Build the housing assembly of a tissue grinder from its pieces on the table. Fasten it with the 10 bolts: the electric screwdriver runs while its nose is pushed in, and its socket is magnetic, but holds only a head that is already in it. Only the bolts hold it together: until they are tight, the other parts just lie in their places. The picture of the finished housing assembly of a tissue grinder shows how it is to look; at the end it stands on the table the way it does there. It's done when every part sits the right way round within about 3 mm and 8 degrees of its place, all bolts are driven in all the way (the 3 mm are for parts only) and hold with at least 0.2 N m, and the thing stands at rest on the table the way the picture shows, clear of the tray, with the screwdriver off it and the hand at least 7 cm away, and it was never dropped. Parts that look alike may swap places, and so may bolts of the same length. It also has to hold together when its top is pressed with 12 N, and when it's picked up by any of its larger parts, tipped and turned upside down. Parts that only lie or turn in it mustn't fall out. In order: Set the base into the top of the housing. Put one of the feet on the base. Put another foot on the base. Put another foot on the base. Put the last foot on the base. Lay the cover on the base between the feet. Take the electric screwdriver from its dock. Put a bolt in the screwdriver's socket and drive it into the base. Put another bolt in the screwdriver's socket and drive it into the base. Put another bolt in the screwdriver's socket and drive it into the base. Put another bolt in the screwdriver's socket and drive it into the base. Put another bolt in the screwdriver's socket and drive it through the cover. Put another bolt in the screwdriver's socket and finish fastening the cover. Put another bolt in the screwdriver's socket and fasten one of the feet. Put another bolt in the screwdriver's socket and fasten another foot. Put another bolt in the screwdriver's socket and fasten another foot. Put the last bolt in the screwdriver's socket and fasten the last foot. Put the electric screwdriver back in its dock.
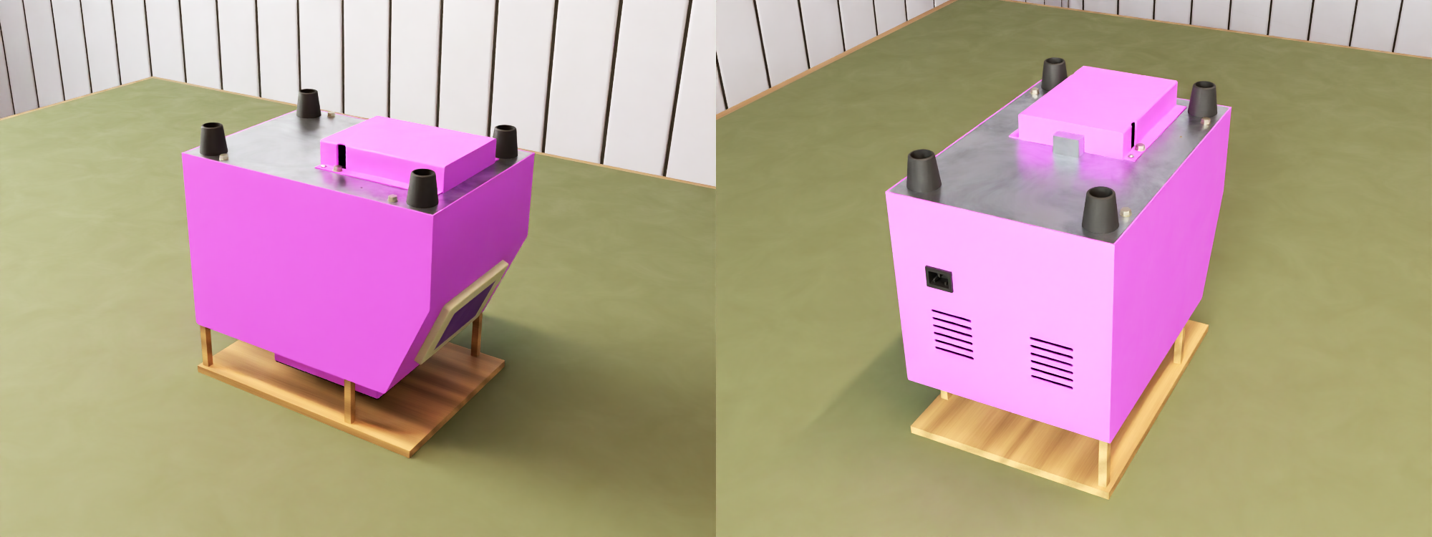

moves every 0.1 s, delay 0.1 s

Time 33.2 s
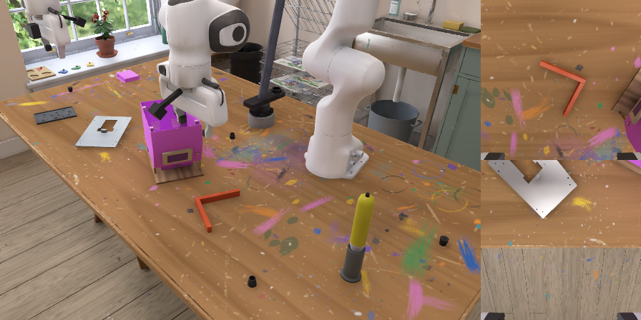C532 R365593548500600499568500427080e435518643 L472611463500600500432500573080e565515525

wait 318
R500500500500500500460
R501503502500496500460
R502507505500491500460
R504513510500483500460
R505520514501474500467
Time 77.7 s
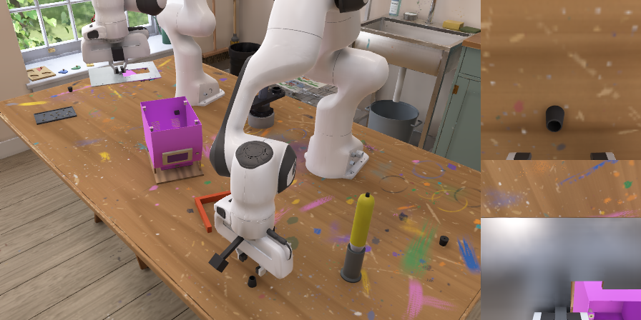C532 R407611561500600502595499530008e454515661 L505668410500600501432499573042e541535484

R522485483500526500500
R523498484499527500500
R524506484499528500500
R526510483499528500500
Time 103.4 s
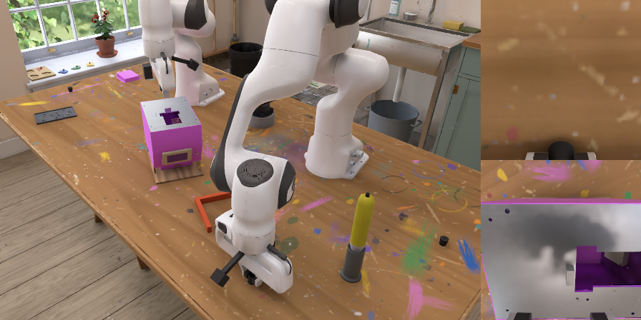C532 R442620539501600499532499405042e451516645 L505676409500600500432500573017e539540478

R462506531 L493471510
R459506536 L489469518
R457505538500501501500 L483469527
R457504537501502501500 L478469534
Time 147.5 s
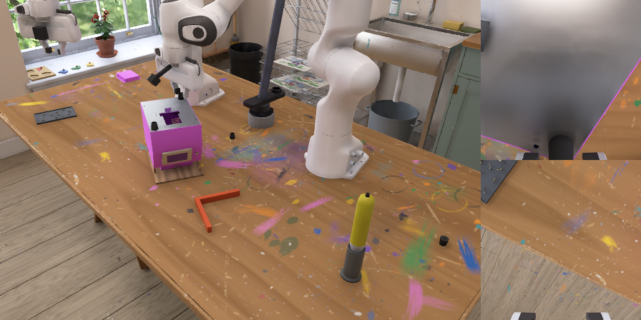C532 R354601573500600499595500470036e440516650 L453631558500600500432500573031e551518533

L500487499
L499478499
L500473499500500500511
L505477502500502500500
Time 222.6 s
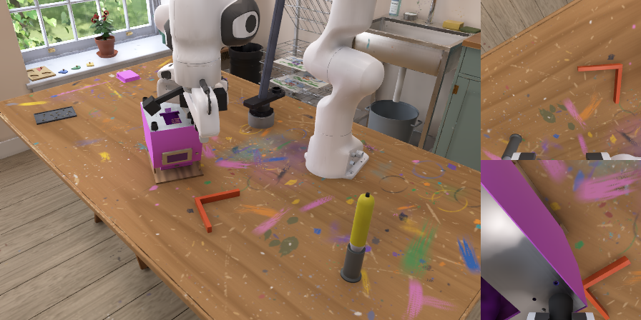C532 R467630516500600499595500470015e445526620 L479600437500600500474499596036e562516518

hold
hold
hold
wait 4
R500496500
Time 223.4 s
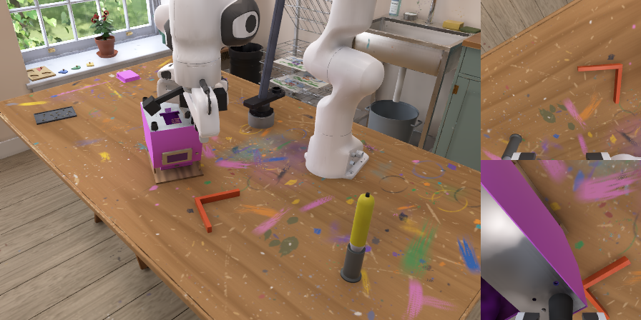C532 R467630516500600499595500470030e445526620 L479600437500600500474499596036e562516518

R501490500
R501480498
R500474498501500500540
R497474503500499500540
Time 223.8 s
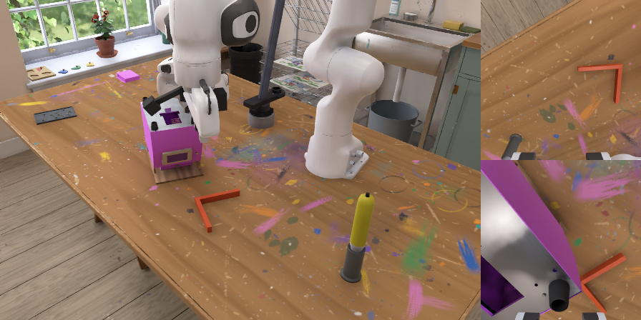C532 R467624515500600499595500470030e446525622 L479600437500600501474499596036e562516518

R494480511500499500540
R489489523500497500540
R484498533501496500528
R478504541501495500500
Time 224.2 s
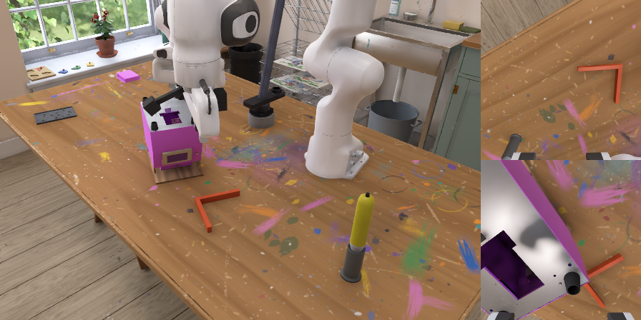C532 R464617522500600499596500474073e448521630 L479600437500600501474499596036e562516518

R475506545501494500500
R473505546500493500500
R472504546500493500500
R469504546501494500500
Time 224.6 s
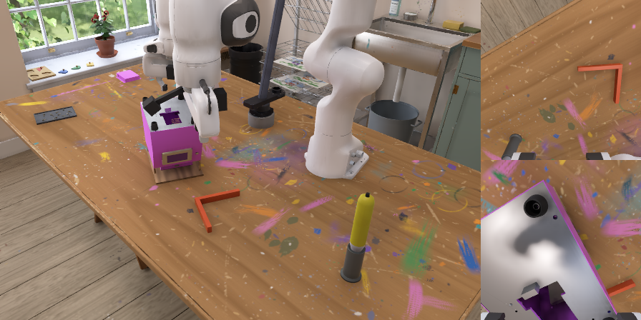C532 R453619541500600499599500483080e453516647 L479600437500600501474499596036e562516518

R467505545501495500500
R462504541501495500500
R457502536501495501500
R454500532501496501500
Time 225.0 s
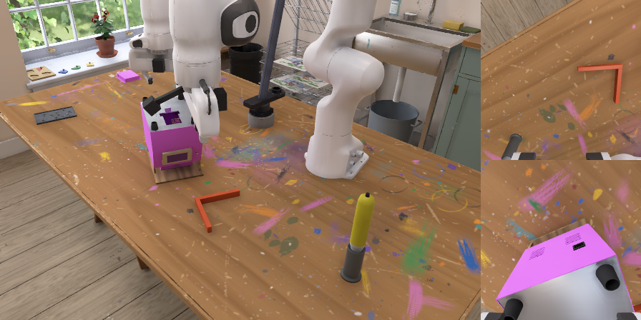C532 R438621560501600499600499492080e457515663 L479600437500600501474499596036e562516518

R454500531501496500500
R453501530501496500500
R453503529501496501500
R453504530501496501500
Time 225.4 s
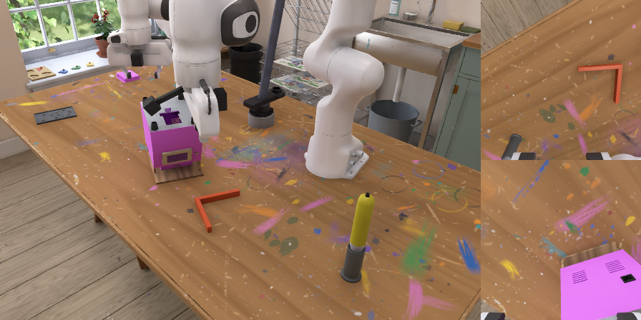C532 R419621574501600499600499499080e459516671 L479600437500600501474499596036e562516518

R453505532501496501500
R452505532500496501500
R451505530500496501500
R450504529501496501500
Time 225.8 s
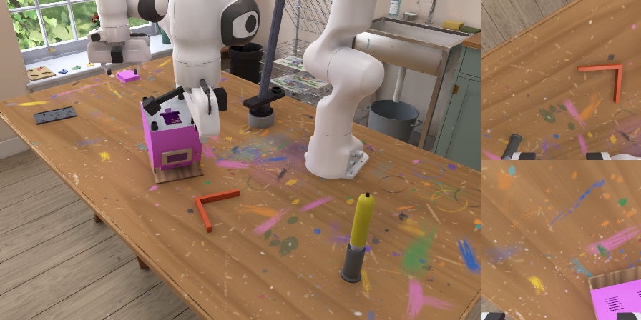C532 R399623587501600498600499506080e458517674 L479600437500600500474499596036e562516518

R449503530501496501500
R449502530501496501500
R450502529501496501500
R455503530501495501500
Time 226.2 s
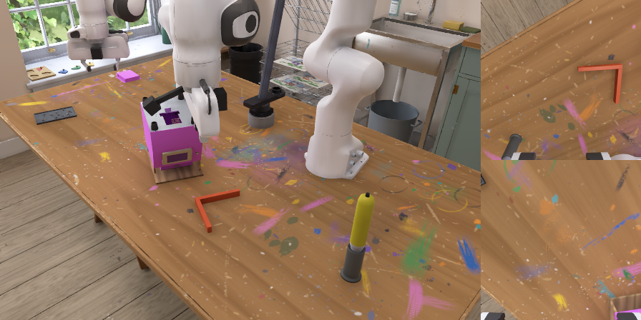C532 R378625600501600499599500513080e454516672 L479600437500600500474500596036e562516518

R460505531500495501500
R468508537500495501500
R476510545501495501500
R482514551501495500500
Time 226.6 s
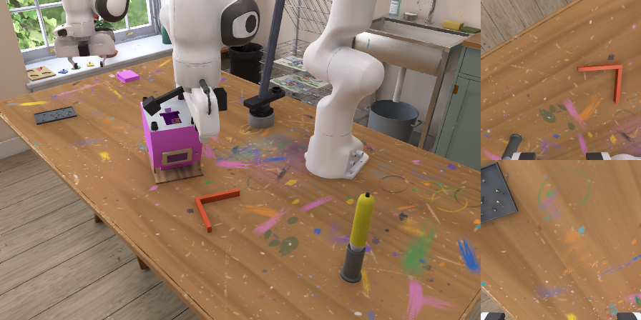C532 R363627615500600499598500521080e449515670 L479600437500600500474500596036e562516518

R484517552501494501500
R487519553501494501500
R489517552501494501500
R489516552501494500500
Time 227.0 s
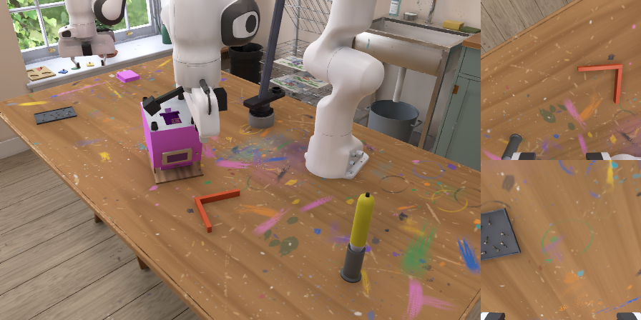C532 R357634637500600499595500530080e448516671 L479600437500600500474499596036e562516518

R489516552501494500500
R488515552501495500500
R488515552500495500500
R491515552501494501500
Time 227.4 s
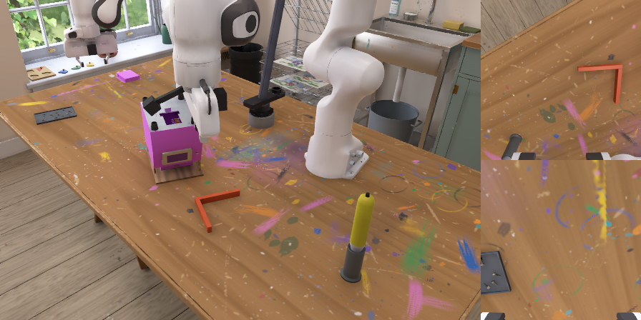C532 R353641659501600499592500539080e443516672 L479600437500600500474499596036e562516518

R496516552501494501500
R501516552501494500500
R507516552501494500500
R511515553501495501500
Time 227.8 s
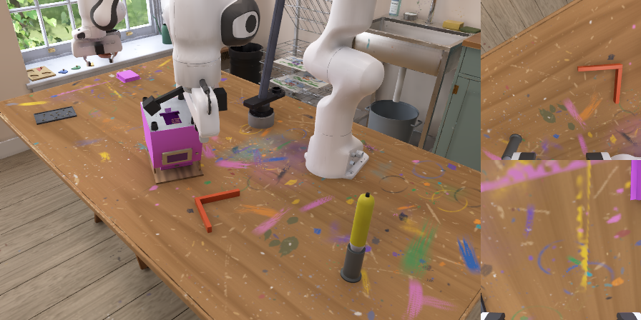C532 R353648681500600499588500548080e436516670 L479600437500600500474500596036e562516518

R514515553501495500500
R514516553501494500500
R512517552501494500500
R510515547502496500500
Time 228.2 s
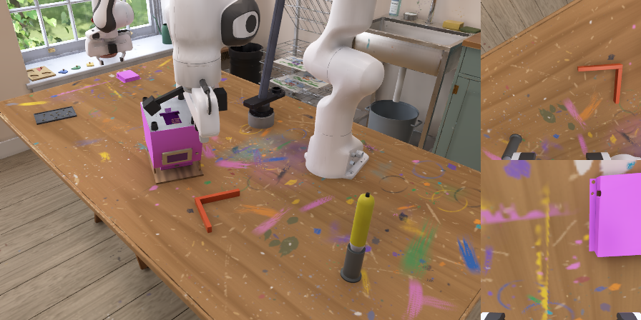C532 R359654703500600498583501556080e429518668 L479600437500600500474500596036e562516518

R507513538502497500500
R504509525501498500500
R502505514501498499500
R501502506
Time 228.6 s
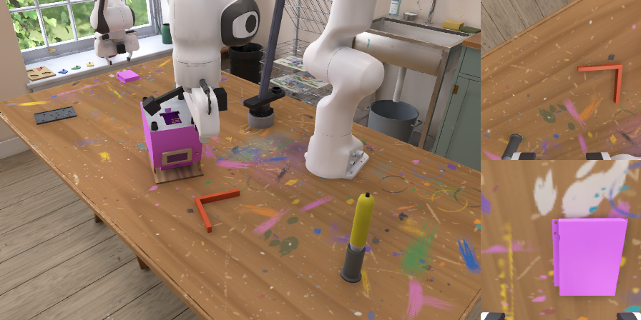C532 R362659717499600499580501560080e417521665 L479600437500600500474500596036e562516518

hold
hold
hold
hold
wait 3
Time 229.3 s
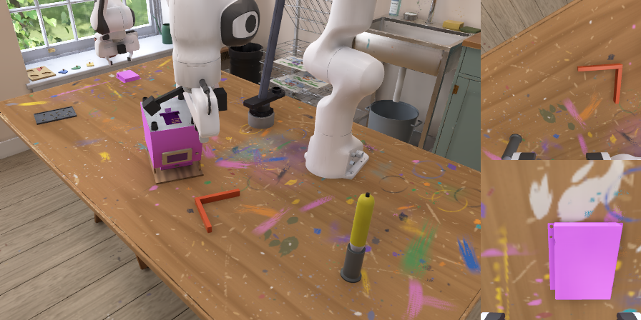C532 R362659718500600500580500561080e416522665 L479600437500600500474499596036e562516518

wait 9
R500501501
R501503502
R503509504
R505515506
R507520507
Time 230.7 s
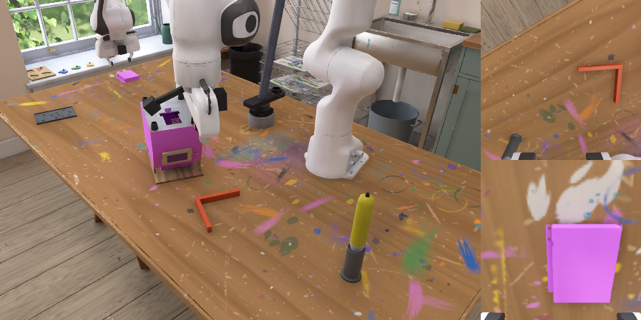C532 R363661719500600500579500561080e413523665 L479600437500600501474499596036e562516518

R509523508
R510522508
R508519506
R504514504
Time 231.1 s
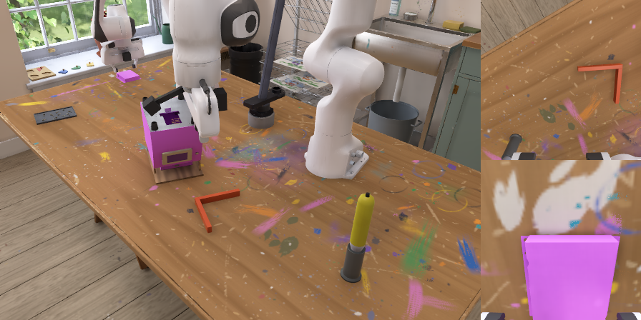C532 R367670722500600500579500561080e405528668 L479600437500600500474500596036e562516518

R503511501e493506510
R501509500
R500509500
R499509500e496505509
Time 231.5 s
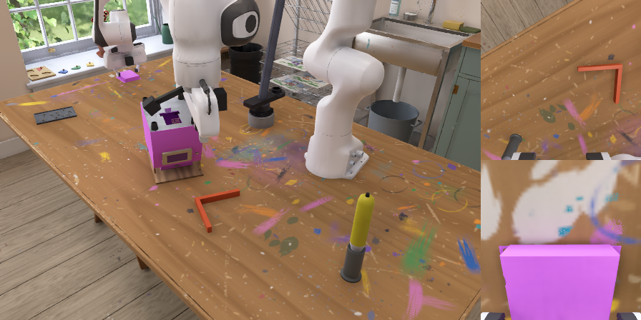C532 R368675723500600500580500561080e401531672 L479600437500600501474499596036e562516518

R499507501
R500505500
Re501500506
R500500500
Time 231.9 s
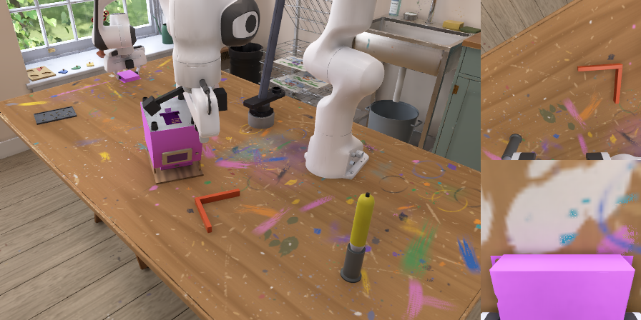C532 R368679723500600500579500561080e399533675 L479600437500600501474499596036e562516518

hold
hold
R500500500500501500460
R500500500500500500460
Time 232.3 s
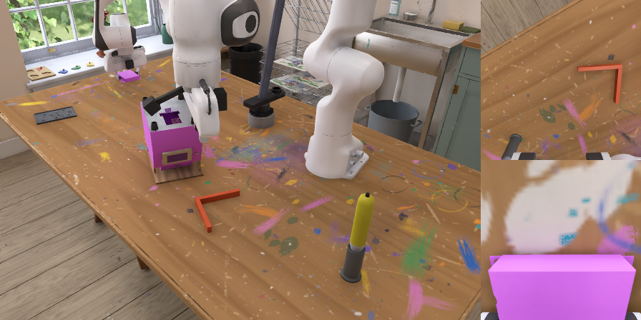C532 R368679723500600500580500561080e400533676 L479600437500600501474499596036e562516518

R500500500500500500460
R500500500500500500460
R500500500500500500490
R500500500500500500490
R500500500500500500490
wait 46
R500497500
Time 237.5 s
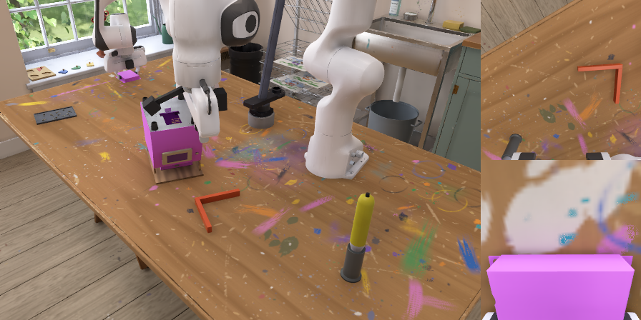C532 R368679723500600500580500560072e400533676 L479600437500600500474499596036e562516518

R500492500
R499484499
R499477498500499500500
R496474491500497500500
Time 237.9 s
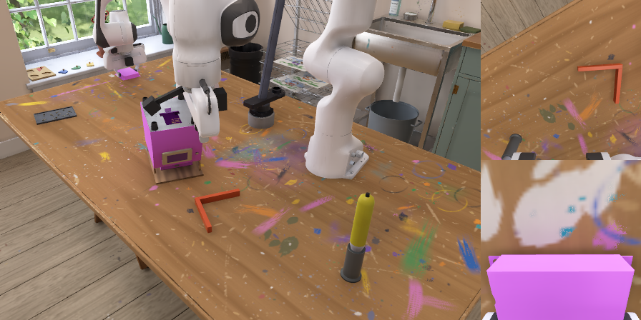C532 R367674723500600500580500560072e402531674 L479600437500600500474499596036e562516518

R492474483500493500500
R488476471500489500500
R486479461499485500500
R483483454499482500500
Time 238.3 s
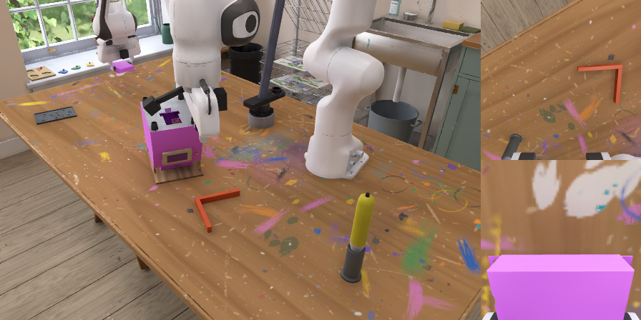C532 R364663714500600500572500570072e413523669 L479600437500600501474499596036e562516518

R481485452500481500500
R481484450500481500500
R482484450499481500500
R485484449499481500500
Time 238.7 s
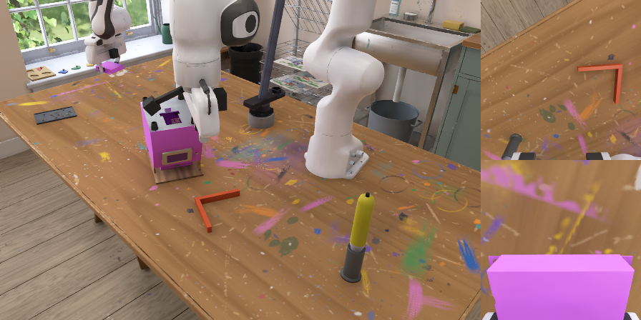C532 R355657693500600501549499587072e423519665 L479600437500600501474499596036e562516518

R490484448499481500500
R495484448499481500500
R499485447499480500500
R501485446499480500500
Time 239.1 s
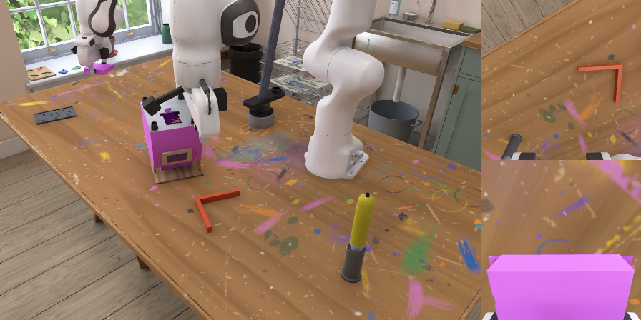C532 R352650671500600500522500597072e431517665 L479600437500600501474499596036e562516518

R501484447499481500500
R501484447499481500500
R502485447500481500500
R508485449500480500500
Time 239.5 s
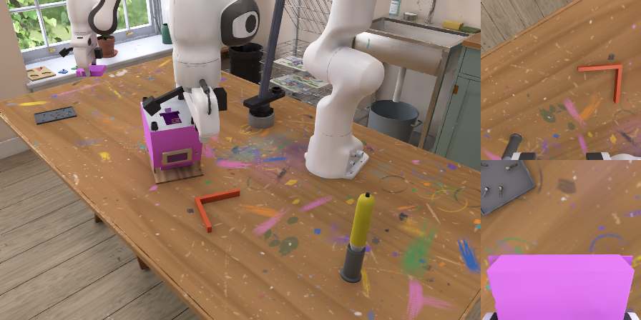C532 R352644648500600500493500600072e437516664 L479600437500600501474499596036e562516518

R515486450499480499500
R522486453499481499500
R525485456500481499500
R527483456499481500500
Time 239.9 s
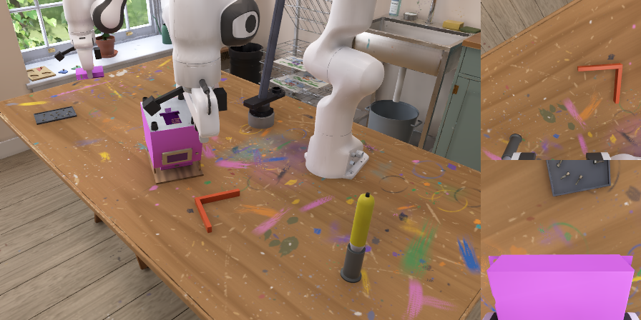C532 R359638627500600501465499594072e443515664 L479600437500600501474499596036e562516518

R529483455499481500500
R531483455499480499500
R531483456500480499500
R531483456500481499500
